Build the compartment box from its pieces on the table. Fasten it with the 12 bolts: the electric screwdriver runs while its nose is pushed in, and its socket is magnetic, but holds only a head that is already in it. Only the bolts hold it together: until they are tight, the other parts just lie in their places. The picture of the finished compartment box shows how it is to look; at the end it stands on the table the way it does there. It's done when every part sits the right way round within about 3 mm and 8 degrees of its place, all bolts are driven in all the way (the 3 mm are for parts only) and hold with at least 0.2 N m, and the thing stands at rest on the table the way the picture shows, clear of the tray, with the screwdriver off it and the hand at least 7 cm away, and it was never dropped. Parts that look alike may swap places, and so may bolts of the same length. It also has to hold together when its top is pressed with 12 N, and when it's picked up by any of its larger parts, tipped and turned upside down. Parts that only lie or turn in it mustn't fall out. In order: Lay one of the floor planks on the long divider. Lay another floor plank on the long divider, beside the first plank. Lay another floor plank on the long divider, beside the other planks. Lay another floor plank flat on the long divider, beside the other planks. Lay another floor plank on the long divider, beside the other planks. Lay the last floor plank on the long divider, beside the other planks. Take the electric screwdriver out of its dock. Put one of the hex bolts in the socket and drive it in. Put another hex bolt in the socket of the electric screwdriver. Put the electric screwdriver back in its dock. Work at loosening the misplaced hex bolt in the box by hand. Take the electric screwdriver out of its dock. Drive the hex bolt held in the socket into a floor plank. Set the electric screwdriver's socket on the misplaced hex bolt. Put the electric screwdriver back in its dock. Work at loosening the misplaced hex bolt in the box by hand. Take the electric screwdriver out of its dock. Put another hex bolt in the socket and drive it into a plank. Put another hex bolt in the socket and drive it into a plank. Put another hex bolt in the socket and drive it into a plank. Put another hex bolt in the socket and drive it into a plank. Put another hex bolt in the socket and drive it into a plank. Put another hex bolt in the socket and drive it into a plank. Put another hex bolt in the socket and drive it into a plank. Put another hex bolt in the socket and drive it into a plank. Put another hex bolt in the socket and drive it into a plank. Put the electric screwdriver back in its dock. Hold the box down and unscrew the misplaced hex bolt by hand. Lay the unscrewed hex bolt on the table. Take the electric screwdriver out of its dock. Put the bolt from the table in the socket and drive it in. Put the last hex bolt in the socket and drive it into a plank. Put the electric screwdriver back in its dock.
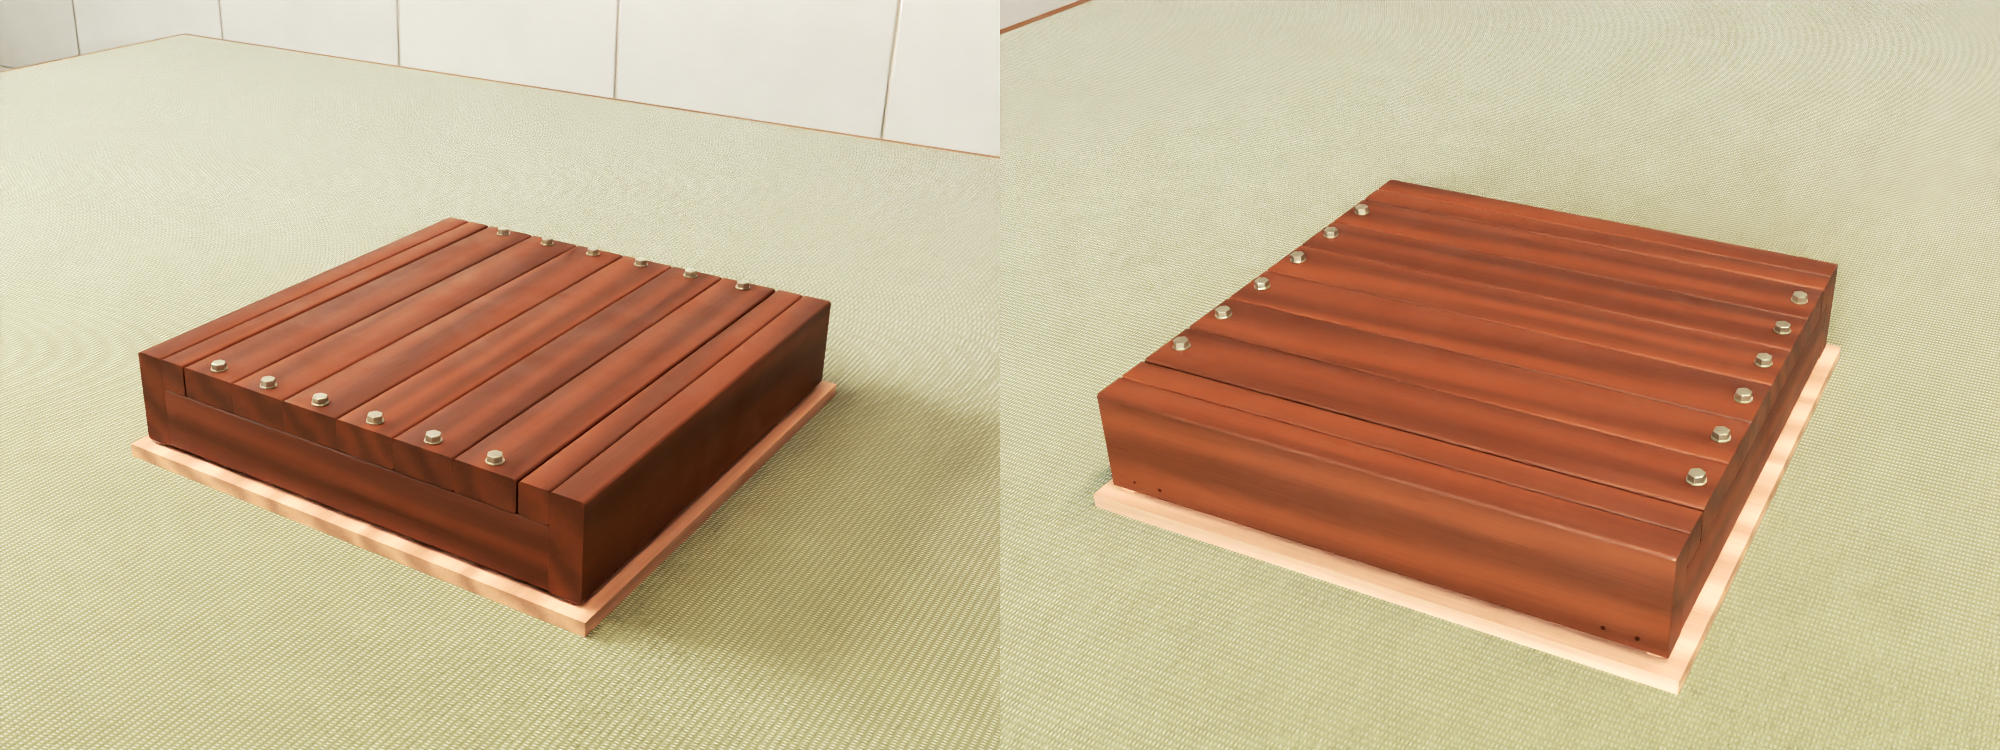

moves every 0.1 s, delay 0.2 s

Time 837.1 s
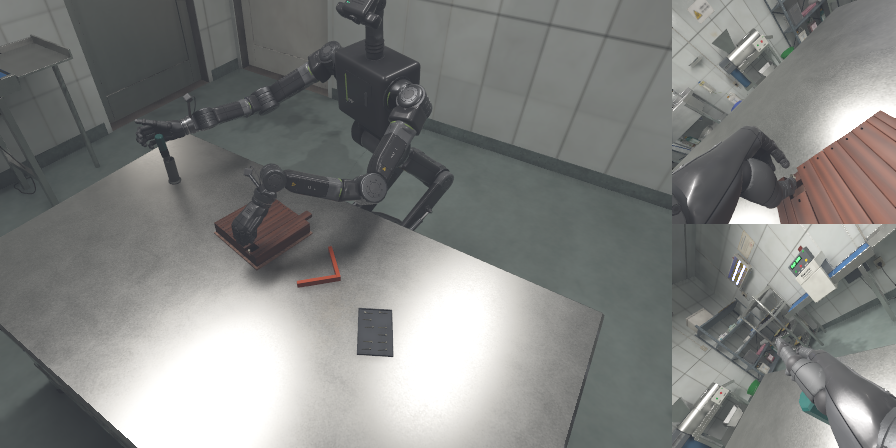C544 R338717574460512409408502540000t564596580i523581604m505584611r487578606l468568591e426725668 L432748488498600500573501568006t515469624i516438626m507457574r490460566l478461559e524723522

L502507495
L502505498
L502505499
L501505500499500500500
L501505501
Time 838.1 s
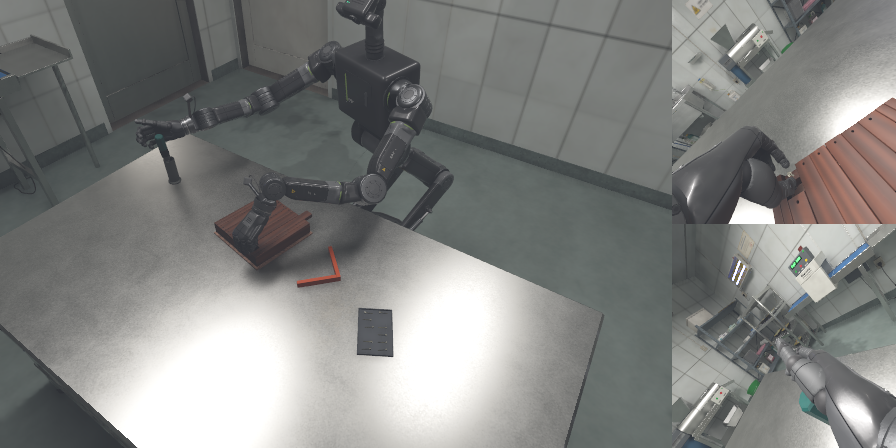C544 R338717574460512409408502540000t564596580i523581604m505584611r487578606l468568591e426725668 L432755486500600500572500569006t515469624i516438626m507457574r490460566l478461559e524725523

hold
hold
L501499500
hold
hold
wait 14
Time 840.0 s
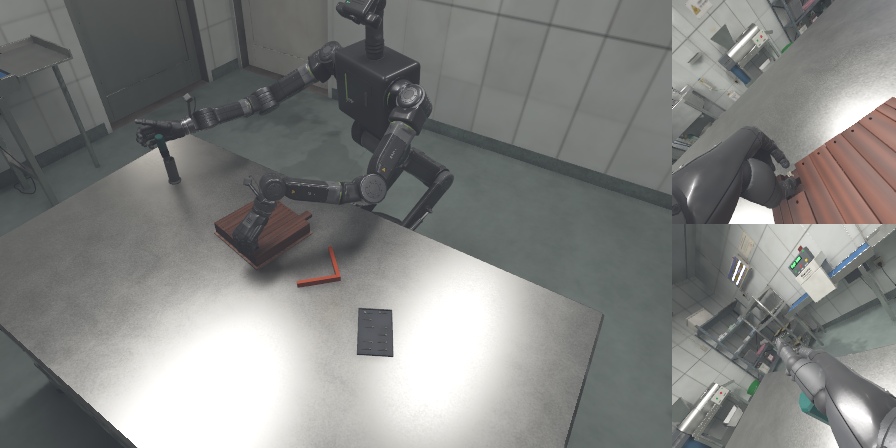C544 R338717574460512409408502540000t564596580i523581604m505584611r487578606l468568591e426725668 L432755486500600500572500569006t515469624i516438626m507457574r490460566l478461559e524725523

hold
hold
hold
hold
hold
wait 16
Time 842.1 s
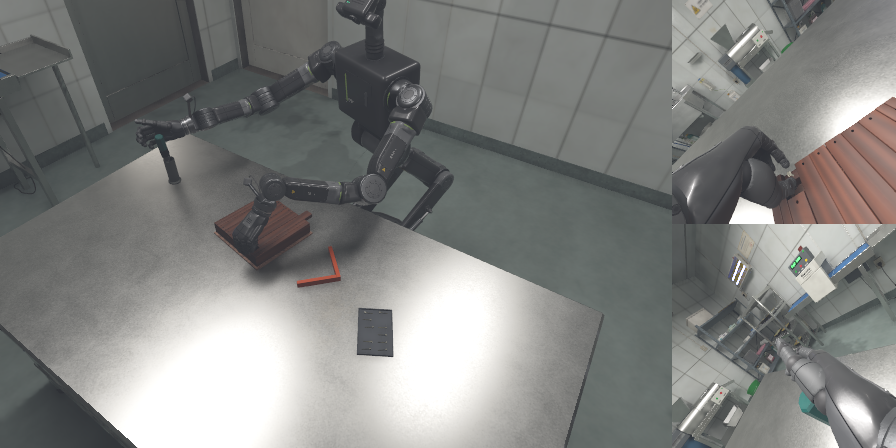C544 R338717574460512409408502540000t564596580i523581604m505584611r487578606l468568591e426725668 L432755486500600500572500569006t515469624i516438626m507457574r490460566l478461559e524725523

hold
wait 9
Lt500498500i500503500
Lt500495500i501506500
Lt500495500i501506500
Lt500495500i501506500
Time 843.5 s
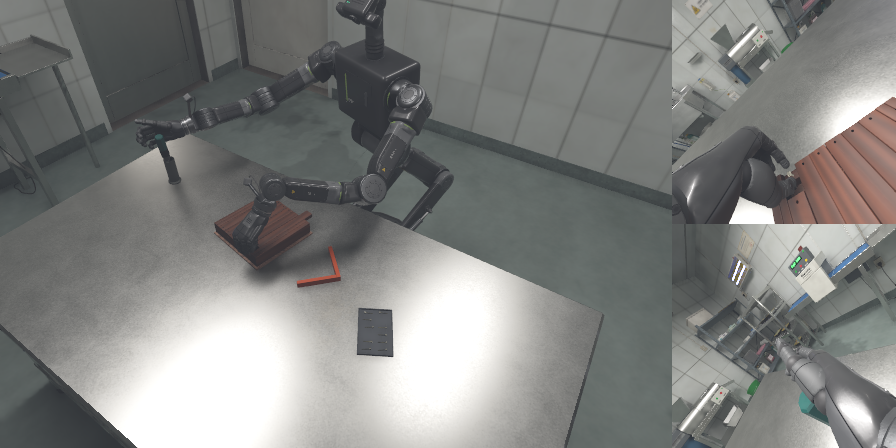C544 R338717574460512409408502540000t564596580i523581604m505584611r487578606l468568591e426725668 L432755486500600500572500569005t515468624i516440626m507457574r490460566l478461559e524725523

Lt500501500i500506500
Lt500496499i500504499
Lt501493498i501505497m500500497r500500497l501499498
hold
Lt501490498i501506498m500500497r500500497l501500497
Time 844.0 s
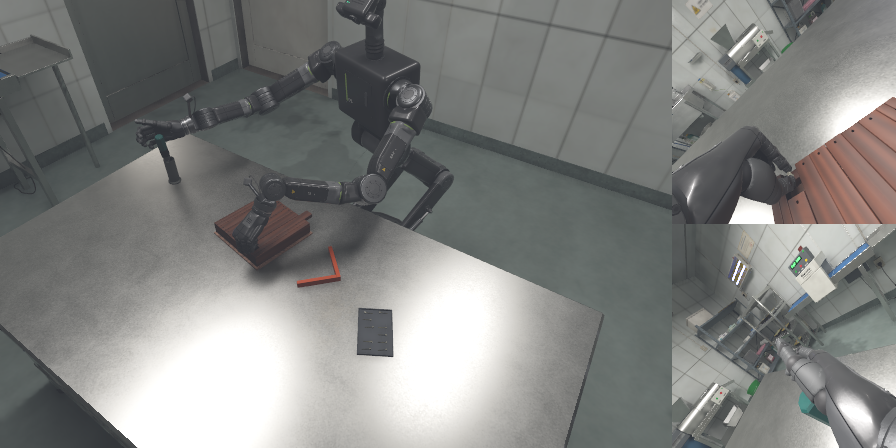C544 R337717574460512409408502540000t564596580i523581604m505584611r487578606l468568591e426725668 L432755486500600500572500569000t515466625i516447626m507457574r490460566l479461559e524725523

Lt501491498m500500497r500500497l500500498
Li501507498m500500497l500500498
Lm500500497r500499498l500499498
Lm500499498
L500499501r499499498l500499499
